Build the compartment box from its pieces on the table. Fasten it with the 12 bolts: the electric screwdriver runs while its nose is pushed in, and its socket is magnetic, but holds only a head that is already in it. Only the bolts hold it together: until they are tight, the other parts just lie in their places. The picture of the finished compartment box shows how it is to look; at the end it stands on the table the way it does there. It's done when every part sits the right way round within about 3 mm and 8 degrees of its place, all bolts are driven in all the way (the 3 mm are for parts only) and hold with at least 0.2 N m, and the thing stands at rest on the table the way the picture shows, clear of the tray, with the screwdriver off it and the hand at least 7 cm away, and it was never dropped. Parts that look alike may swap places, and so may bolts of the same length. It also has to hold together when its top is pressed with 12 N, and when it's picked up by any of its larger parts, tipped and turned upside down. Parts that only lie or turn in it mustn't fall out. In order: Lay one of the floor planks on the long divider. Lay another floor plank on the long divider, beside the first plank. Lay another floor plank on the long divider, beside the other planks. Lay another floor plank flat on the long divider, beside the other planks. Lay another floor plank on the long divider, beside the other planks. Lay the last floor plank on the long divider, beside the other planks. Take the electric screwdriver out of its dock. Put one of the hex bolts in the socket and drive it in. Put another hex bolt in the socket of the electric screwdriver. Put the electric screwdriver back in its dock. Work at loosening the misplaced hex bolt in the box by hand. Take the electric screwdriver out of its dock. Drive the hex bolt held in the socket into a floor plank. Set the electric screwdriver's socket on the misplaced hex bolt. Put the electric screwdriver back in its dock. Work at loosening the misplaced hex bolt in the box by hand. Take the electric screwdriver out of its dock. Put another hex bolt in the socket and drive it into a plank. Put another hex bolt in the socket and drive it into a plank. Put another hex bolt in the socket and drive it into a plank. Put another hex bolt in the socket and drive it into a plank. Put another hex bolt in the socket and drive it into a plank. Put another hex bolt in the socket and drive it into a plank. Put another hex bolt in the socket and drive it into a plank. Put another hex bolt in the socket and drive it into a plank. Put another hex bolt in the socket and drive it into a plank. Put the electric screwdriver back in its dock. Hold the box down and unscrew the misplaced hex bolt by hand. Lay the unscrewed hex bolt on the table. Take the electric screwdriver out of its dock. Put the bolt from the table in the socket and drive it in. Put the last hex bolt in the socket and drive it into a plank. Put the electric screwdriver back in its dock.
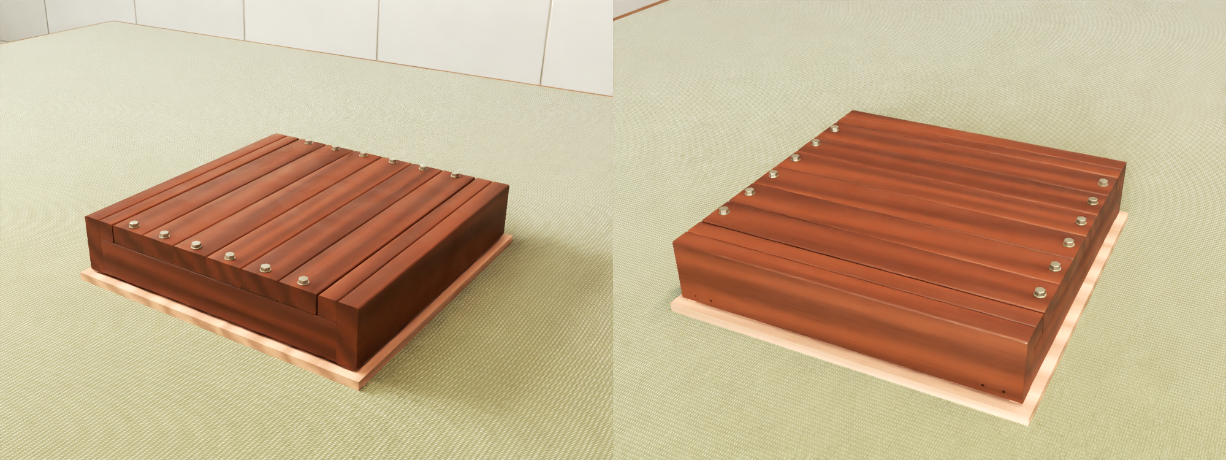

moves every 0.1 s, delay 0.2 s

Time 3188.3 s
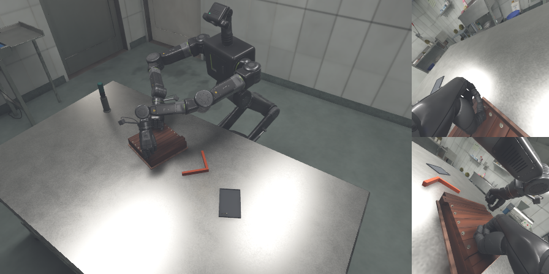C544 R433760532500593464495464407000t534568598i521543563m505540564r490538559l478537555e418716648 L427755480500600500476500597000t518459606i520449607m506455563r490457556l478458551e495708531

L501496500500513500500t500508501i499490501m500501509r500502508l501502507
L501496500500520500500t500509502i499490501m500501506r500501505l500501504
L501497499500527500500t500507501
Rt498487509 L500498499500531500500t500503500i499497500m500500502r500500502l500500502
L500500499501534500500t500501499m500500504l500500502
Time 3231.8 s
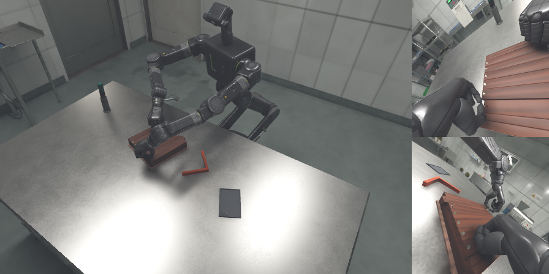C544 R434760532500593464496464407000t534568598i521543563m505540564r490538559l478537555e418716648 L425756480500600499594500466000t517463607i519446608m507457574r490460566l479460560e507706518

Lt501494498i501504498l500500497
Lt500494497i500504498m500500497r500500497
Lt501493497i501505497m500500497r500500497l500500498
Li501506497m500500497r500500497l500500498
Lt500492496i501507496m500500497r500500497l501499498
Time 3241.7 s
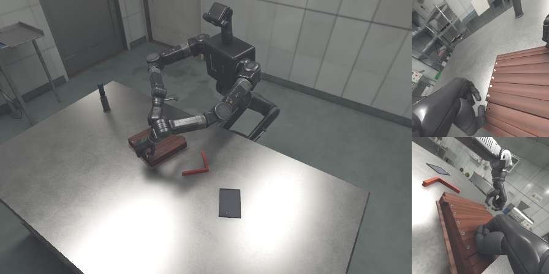C544 R434760532500593464496464407000t534568598i521543563m505540564r490538559l478537555e418716648 L425753479500600500600500490002t518465605i519441607m506456573r490460565l479461559e517714512

L500501501500480500500t500498500i500502500m500500497r500500497l500500498
L501502501501480500500t499506503i499495504m500501504r500500502l499500503
L501501500500481500500t499506503m500500506r500501503e505501497
L500501500500481500500r500500502
L500501500500482500500r500500502
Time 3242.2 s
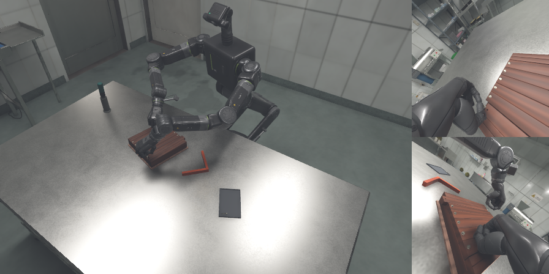C544 R434760532500593464496464407000t534568598i521543563m505540564r490538559l478537555e418716648 L426753479500600500597500525000t518460604i519446606m506457570r490460562l479461556e522718510

L500502501500484500500
Rt499488510 L500502500500488500500
L500503501r500499501
L500503500500498499500
L501502500
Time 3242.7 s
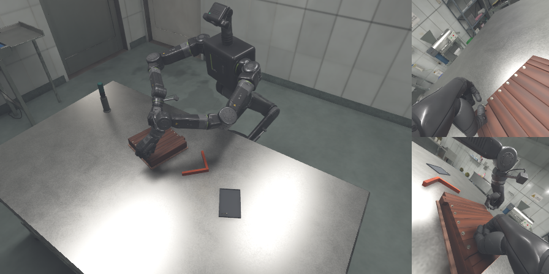C544 R433760532500593464496464407000t534568598i521543563m505540564r490538559l478537555e418716648 L426754479500600500586500552001t518465606i519441608m506456574r490460565l478461559e523718510

L501501500500500500500
hold
hold
Rt498488510
hold
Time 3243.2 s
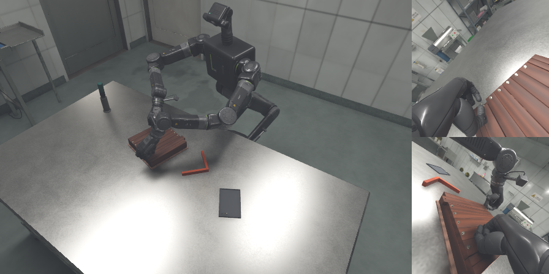C544 R433760532500593464495464407000t534568598i521543563m505540564r490538559l478537555e418716648 L427756479500600500585500553001t518465606i519441608m506456575r490460566l478461559e523719510

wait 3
L499499500
hold
L499498500
L499499500
hold
hold
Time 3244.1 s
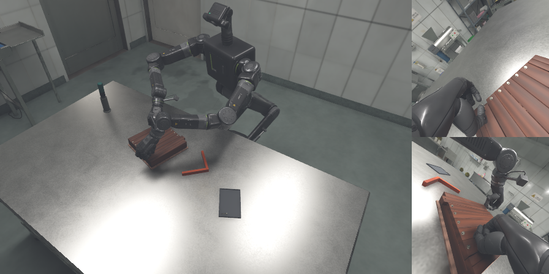C544 R433760532500593464495464407000t534568598i521543563m505540564r490538559l478537555e418716648 L426755479500600500585500553001t518465606i519441608m506456575r490460566l478461559e523719510

hold
hold
Rt498489509
hold
hold
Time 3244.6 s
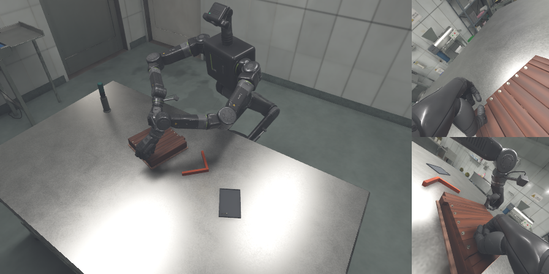C544 R433760532500593464495464407000t534568598i521543563m505540564r490538559l478537555e418716648 L426755479500600500585500553001t518465606i519441608m506456575r490460566l478461559e522719510

L501500500
hold
hold
hold
hold
L501499500
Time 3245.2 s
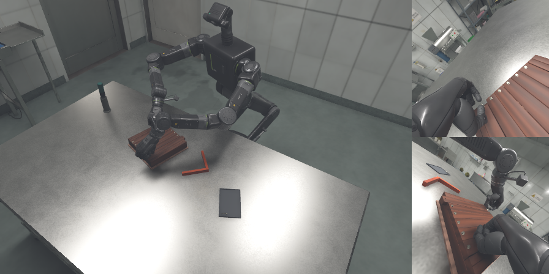C544 R433760532500593464496464407000t534568598i521543563m505540564r490538559l478537555e418716648 L426755479500600500585500553001t518465606i519441608m506456575r490460566l478461559e523719510

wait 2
Lt500499501i500502500
Lt500496500i500505500
Lt500496500
Rt497488509 Li501505500
Lt500502500i500501500
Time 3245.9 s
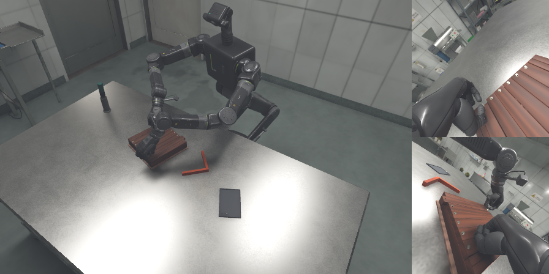C544 R433760532500593464496464407000t534568598i521543563m505540564r490538559l478537555e418716648 L426755479500600500585500553000t518464607i519443608m506456574r490460566l478461559e523719510

Lt500499498i500503498m500500499r500500499
Lt501495496i501506495m500500497r500500497l501500498
Lt501490495i502510494
Lm500500497r500500497l501499497
Rt498489510 Lm500500497r500500497
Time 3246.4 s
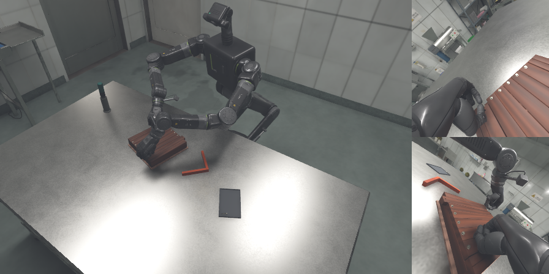C544 R434760532500593464496464407000t534568598i521543563m505540564r490538559l478537555e418716648 L426755479500600500585500553000t518463606i519447608m506456573r490459565l479461559e523719510

Lm500500497l500500498
Lm500500497r500500497l500500498
Lm500500497l500500498
Rt498489509 Lm500500497r499500497l500499498
Lm500500497l500499498
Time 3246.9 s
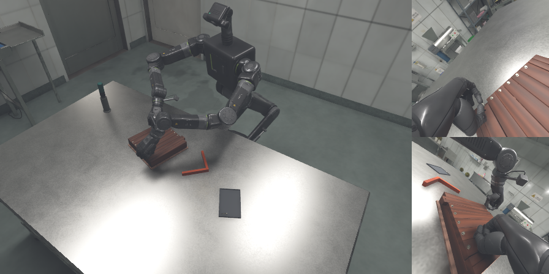C544 R434760532500593464496464407000t534568598i521543563m505540564r490538559l478537555e418716648 L426755479500600500585500553000t517463606i520447608m506456569r491460561l479460555e523719510

Lm500500497r500499498l500499498
Lm500499498l500499498
Lm500499498r500499499
L499500501500498500500r499499499
L499500501500491500500r499499499
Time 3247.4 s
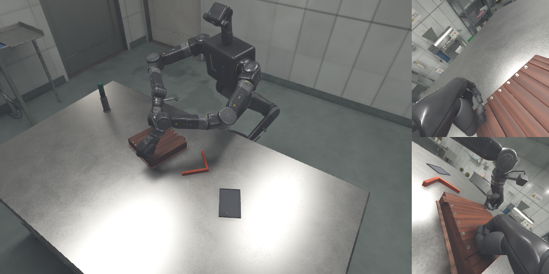C544 R434760532500593464496464407000t534568598i521543563m505540564r490538559l478537555e418716648 L426755479500600500585500553000t517463606i520447608m506456563r490459557l478458551e523719510

L500500501500484500500r500498499
L500500501500481500500
L500500501500480500500t503490494
L500500501500480500500
L500500501500480500500
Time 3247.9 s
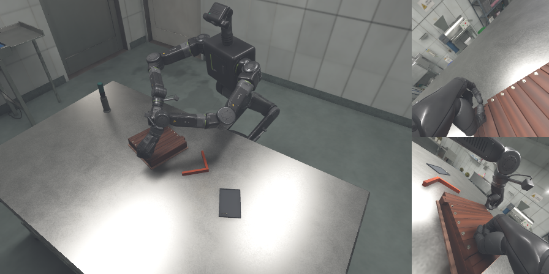C544 R434760532500593464496464407000t534568598i521543563m505540564r490538559l478537555e418716648 L427755479500600500574500568000t517463606i520447608m506455562r490457556l478458551e521719511

L500500501500479499500
L500500501500479499500e486494508
L500500502500480500500
L500500501500480500500
L499500501500480500500
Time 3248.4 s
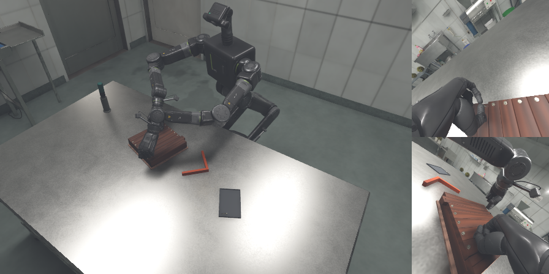C544 R434760532500593464496464407000t534568598i521543563m505540564r490538559l478537555e418716648 L427755479500600501545499589000t518463606i520447608m506455562r490457556l478458551e515718514

L499500501500480499500
Rt499489509 L500500501499480499500
L500500501499480500500
L499500501500480500500
L499500501500479500500
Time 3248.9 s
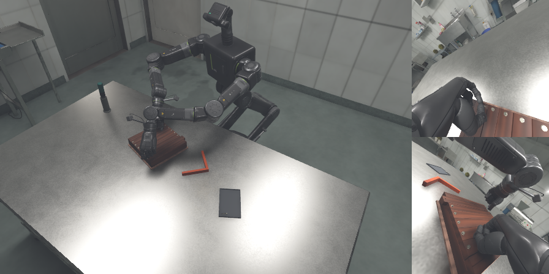C544 R434760532500593464496464407000t534568598i521543563m505540564r490538559l478537555e418716648 L428755479500600500511500599000t518463606i520447608m506455562r490457556l478458551e507716520

L499499501500479500500
L500499501500481500500
L500500501500489500500i501509494
Rt498489509
hold
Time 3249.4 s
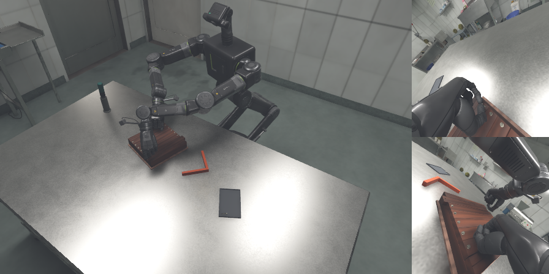C544 R433760532500593464495464407000t534568598i521543563m505540564r490538559l478537555e418716648 L428755480499600501474499597000t518463606i520447608m506455562r490457556l478458551e496709530

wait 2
L500499500t502491495i502508495
hold
Lt501492496
L500498500t501493496
hold
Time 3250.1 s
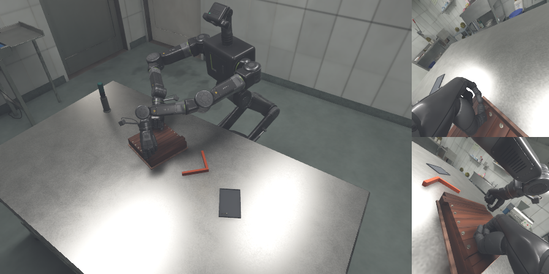C544 R433760532500593464495464407000t534568598i521543563m505540564r490538559l478537555e418716648 L428755480499600500473499596000t519462606i521447608m506455562r490457556l478458551e495709531

L500497500
hold
Li499507496
Lt499495498
hold
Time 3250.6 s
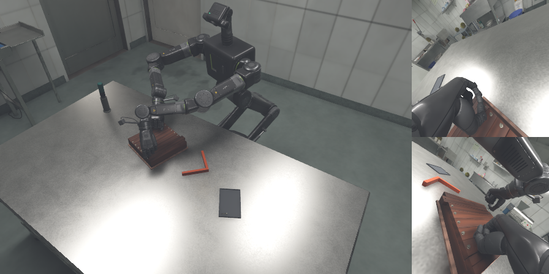C544 R433760532500593464496464407000t534568598i521543563m505540564r490538559l478537555e418716648 L427754480499600500473500596000t519460605i521450607m506455562r490457556l478458551e495708531

Lt500495498i500505497
hold
Li501506497
hold
L501498500500502500500t501496498i501504497m500500501r500501501l500500501
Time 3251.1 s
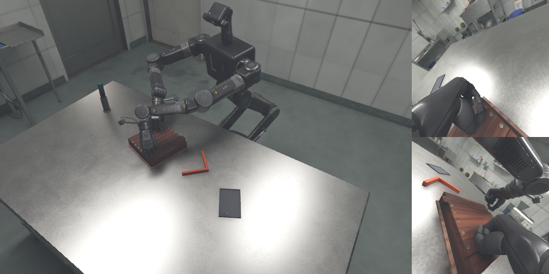C544 R433760532500593464495464407000t534568598i521543563m505540564r490538559l478537555e418716648 L428754480499600500473500596000t517460606i519449607m506455562r490457556l478458551e495708531

L501496500500506500500t500501500i499498499m500501505r500502503l500500503
L500496499500512500500t500506501i498490500m500502508r500503508l501502506
L500497499500520500500t500508501i498488501m500500506r500501505l501502506
Rt497488509 L500498499500527500500m500500506r500500503e528513474
L501499499500532500500m500500505r500500502l500501503
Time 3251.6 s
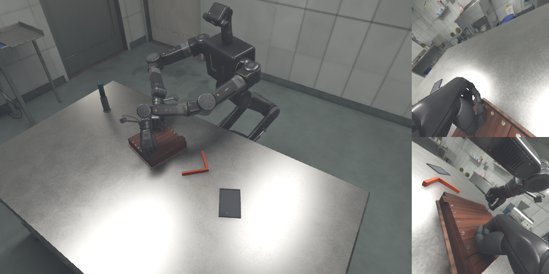C544 R433760532500593464495464407000t534568598i521543563m505540564r490538559l478537555e418716648 L427753480499600500482500598000t518462606i519446607m506457567r490459560l478459554e498710528

L500498500500534500500l500500502
L500499500501534500500r500500502l500500501
L499499500501535500500r500500502
L499499500500535500500
L500499500500535501500
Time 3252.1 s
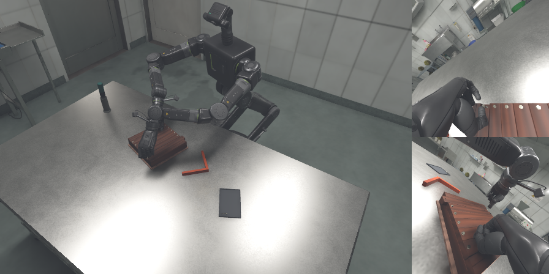C544 R434760532500593464496464407000t534568598i521543563m505540564r490538559l478537555e418716648 L427753479500600500542500591007t518468606i518437608m506457574r490459565l479461559e513717516

Rt498489510 L500499499500534501500
L500499499500535500500e512497491
L499500500500535500500
L499499500501535500500
L500499499501534500500
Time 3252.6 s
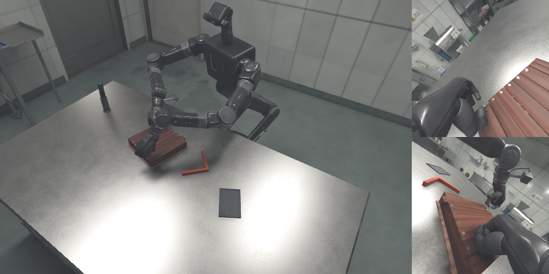C544 R434760532500593464496464407000t534568598i521543563m505540564r490538559l478537555e418716648 L426752479501600500587500549007t518469607i518437608m506457574r490460566l479461559e522718510

Rt498489509 L500498500500533501500
L500499500500531501500
L499499501500526500500
L499500500500519500500
L499500500499512500500
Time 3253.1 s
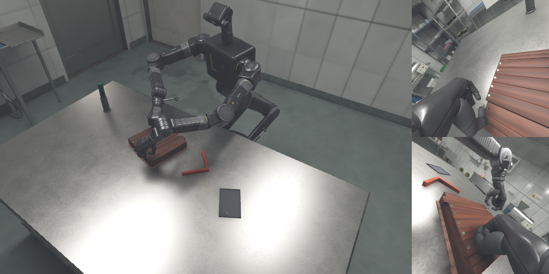C544 R434760532500593464496464407000t534568598i521543563m505540564r490538559l478537555e418716648 L426752479500600500600500498007t518469607i518437608m506457574r490460566l479461559e519714511

L500500500
hold
hold
hold
hold
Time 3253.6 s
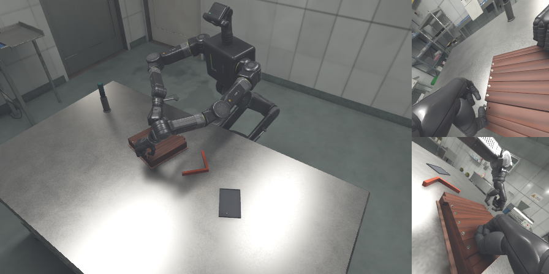C544 R434760532500593464496464407000t534568598i521543563m505540564r490538559l478537555e418716648 L425752479500600500598500479007t518469607i518437608m506457574r490460566l479461559e514711513

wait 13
Rt499489509
hold
hold
hold
hold
Rt498489509
hold
hold
hold
hold
hold
hold
hold
hold
hold
hold
hold
Lt500498500i500502500
L500501501500504500500t500499499i500502499
L500504501500509500500t500496498i500504498m500500498r500500499l500500499
L498505499500511500500t501494497i501505497m500500497r500500497l501500497
L499505500500510499500i501505498m500500497
L500504502500507500500t500496499m500500497r500500497l501499497e474472520
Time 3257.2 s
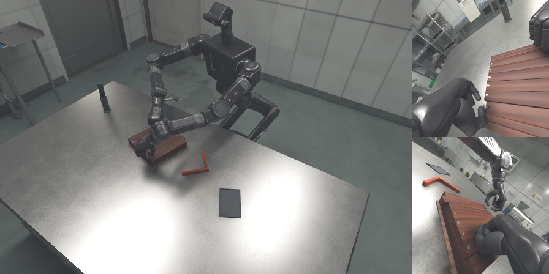C544 R433760532500593464496464407000t534568598i521543563m505540564r490538559l478537555e418716648 L425753480500600500596500473004t518467606i518439607m506457574r490460566l478461559e512709514

L501504502500503500500i500502500m500500497r500500497l500500498e482481515
L501502500t500498500i500502500m500500497r500500497l500500498e495496504
L501501499t499504503i499497503m500500502r500500502l500501502e507511493
hold
hold
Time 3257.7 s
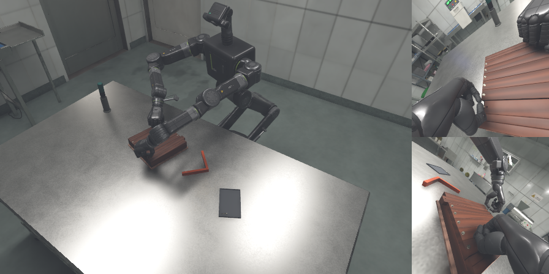C544 R433760532500593464496464407000t534568598i521543563m505540564r490538559l478537555e418716648 L425755480500600500593500464000t518461604i519444605m507457569r490460561l479460555e501700522

L501501501t500503502i500499500m500500502r500500502l500500502
Lt500503502m500500502r500500502
Lm500500502r500500502l500500502
Lt500503502
L500501500t500501501
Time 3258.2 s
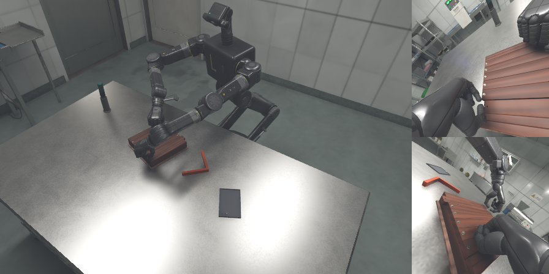C544 R433760532500593464496464407000t534568598i521543563m505540564r490538559l478537555e418716648 L425755480500600500593500464000t517463605i518441608m507457572r490460564l479461558e504703519

Lt500499500
Lt500499499
L500500501
hold
hold
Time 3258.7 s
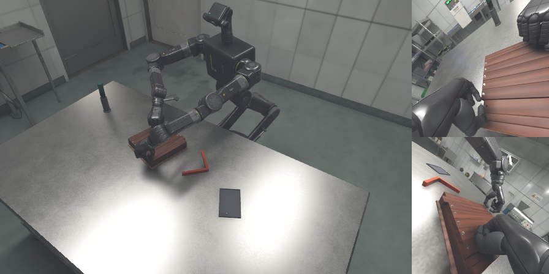C544 R433760532500593464496464407000t534568598i521543563m505540564r490538559l478537555e418716648 L425756480500600500593500464001t517465607i518441608m507457574r490460566l479461559e504703519

hold
hold
hold
hold
hold
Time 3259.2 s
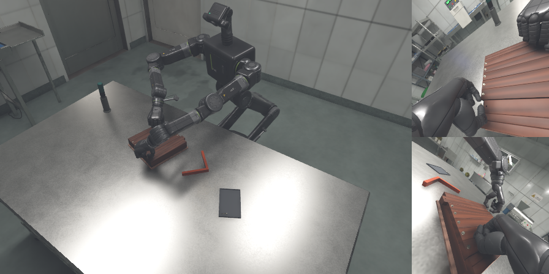C544 R433760532500593464496464407000t534568598i521543563m505540564r490538559l478537555e418716648 L425756480500600500593500464001t517465606i518441608m507457574r490460566l479461559e505704519

hold
hold
hold
hold
hold
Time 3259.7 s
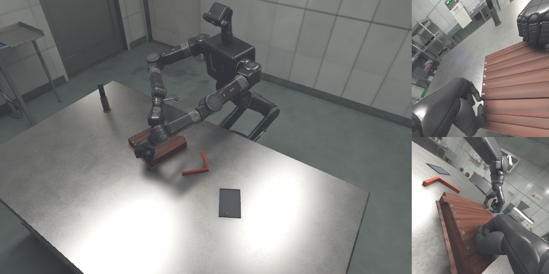C544 R433760532500593464496464407000t534568598i521543563m505540564r490538559l478537555e418716648 L425756480500600500593500464001t517465606i518441608m507457574r490460566l479461559e505704519

hold
hold
hold
Rt497488509 Lt500499500i500502500
Lt500496500i500505500
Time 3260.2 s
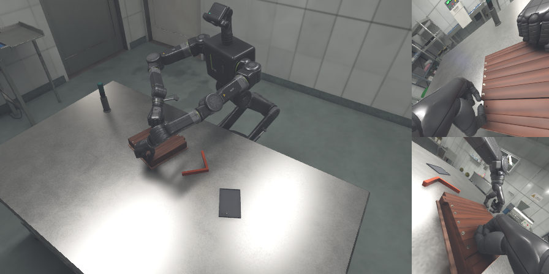C544 R433760532500593464496464407000t534568598i521543563m505540564r490538559l478537555e418716648 L425756480500600500593500464001t517465606i518441608m507457574r490460566l479461559e505704519

hold
Lt500499500i501505500
Lt500501499i500501499
Lt501498498i501503498m500499499r500500499l500500499
Rt498489510 Lm500500498r500500497l500500498
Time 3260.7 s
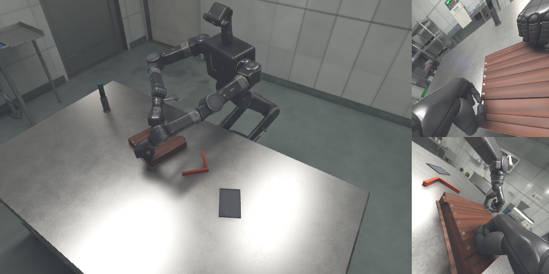C544 R434760532500593464496464407000t534568598i521543563m505540564r490538559l478537555e418716648 L425756480500600500593500464000t517463607i519446608m507457574r490460566l479461559e505704519

Lt501496498i501504498m500500497l500500497
Lt500495498m500500497r500500497
Li500505498m500500497r500500497l501499498
Lt500494497i500506497m500500497l501499498
Rt498489509 Lt501493497m500500497r500499498l500499498
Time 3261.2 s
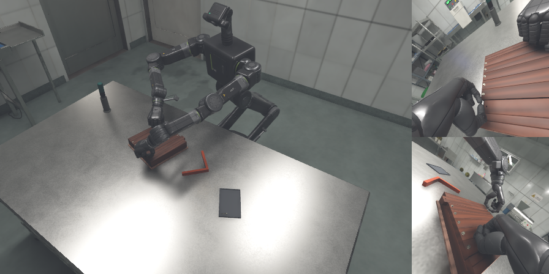C544 R434760532500593464496464407000t534568598i521543563m505540564r490538559l478537555e418716648 L425756480500600500593500464000t518463606i519446608m507457570r490460563l479461557e505704519

Lt501492496i502507496m500500497r499499498l500499498
Li502508496m500499498
Lt501491496i502509495m500499498r500499498l500499498
Lt501493497i500506497r500499498
L499499499500498500500t501497499i498502499r500499499
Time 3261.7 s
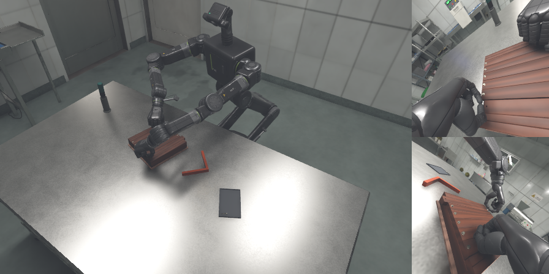C544 R434760532500593464496464407000t534568598i521543563m505540564r490538559l478537555e418716648 L425756480500600500593500464000t518463606i521447608m507456566r490459559l479459554e505704519

L499499500500493500500m500500502r500500501l500501501
L500500499499488500500i499502498r500501502l500501502
L501500499500484500500m500501503r500501502
L501500499500482500500t500496498r500500502l501500502e523515487
L500500500500481500500
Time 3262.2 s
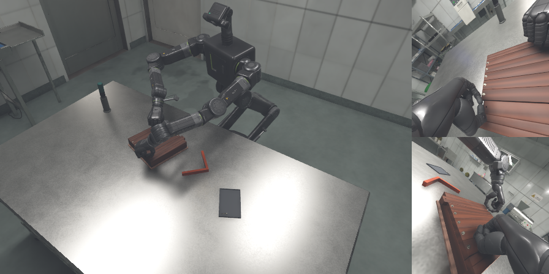C544 R434760532500593464496464407000t534568598i521543563m505540564r490538559l478537555e418716648 L425756480501600500595499469000t518463606i520448608m507456566r490458558l478459553e511710515

L500500500500480500500
L500500500500480501500
L500499500500480501500
L500499499500481500500
L500499499500481500500
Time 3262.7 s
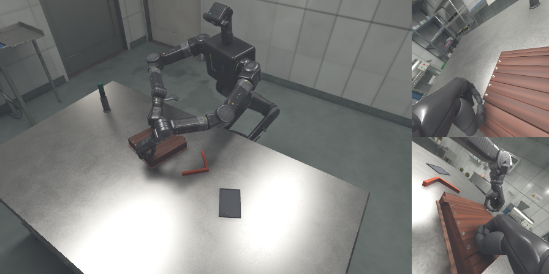C544 R434760532500593464496464407000t534568598i521543563m505540564r490538559l478537555e418716648 L425756480500600500600500505000t517462606i519448608m507457568r490458561l479460555e520716511

L500499499500481500500
L500499499500480500500
L500499499500480500500
L500500499500481500500
L500500499500481500500t500497499
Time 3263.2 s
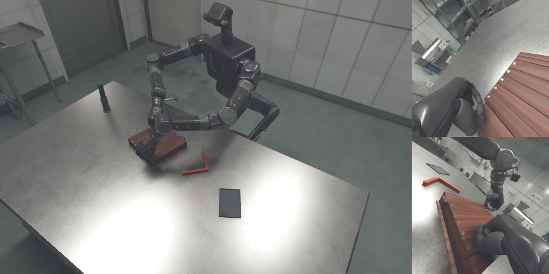C544 R434760532500593464496464407000t534568598i521543563m505540564r490538559l478537555e418716648 L426756480500600500592500539000t517462606i519448608m507457568r490458561l479460555e523718510

L501499499500481499500e495497502
L501499499500480499500
L501499499500480500500t499497499i501504498
L501499499500481500500
L501499500500481500500
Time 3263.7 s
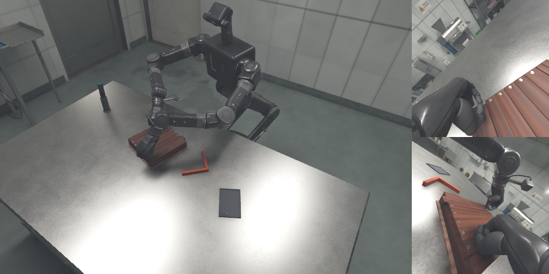C544 R433760532500593464496464407000t534568598i521543563m505540564r490538559l478537555e418716648 L426756480500600500573500568000t518461606i519448608m507457568r490458561l479460555e521718511

L501499500500481500500t499497499
L501499500501481500500
L501499499501481499500t501496499
L501499499500481499500
L501499500499481500500t501496498
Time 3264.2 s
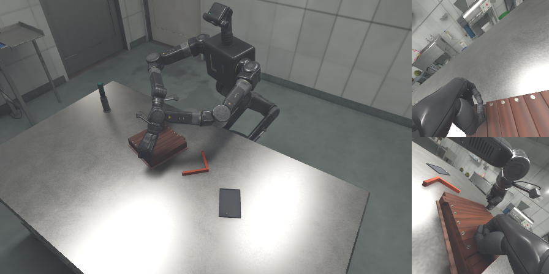C544 R433760532500593464496464407000t534568598i521543563m505540564r490538559l478537555e418716648 L426756480499600500546500589000t517461606i520449608m507457568r490458561l479460555e515718514

Rt498488509 L501499500500480500500
L501499500500481500500i500504497
L501499500500481500500
L501499500500481500500
L500500501500481500500t501495498
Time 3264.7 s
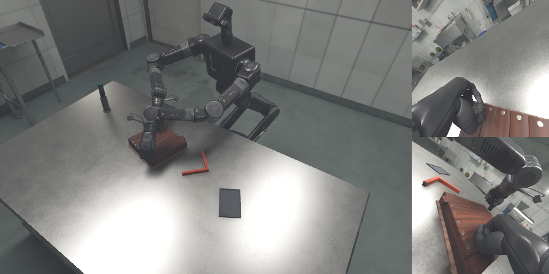C544 R433760532500593464496464407000t534568598i521543563m505540564r490538559l478537555e418716648 L427756480500600500513500599000t517460606i520449608m507457568r490458561l479460555e507716520

L500500500500502500500i501505497r500500499l500500499
Lt501494497m500499499
Lt501494497i501505497m500499498r500500498l500500499
Lt501493496i501506496l500500499
Lt501492496m500500498r500499498l500500498
